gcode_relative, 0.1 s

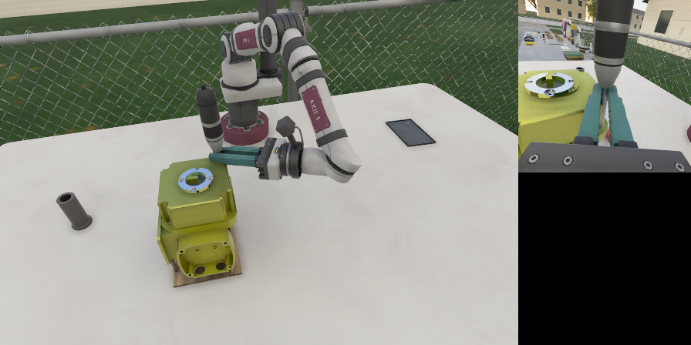R 385 -116 206, -49 -87 -10, -87 48 6, 10. Camera 866 -125 561, -74 15 -65, 22 97 -4

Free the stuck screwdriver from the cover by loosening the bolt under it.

G91 G1 X0.6 Y-0.8 Z-0.1 A-0.2 B0.1 C3.6 S0.0
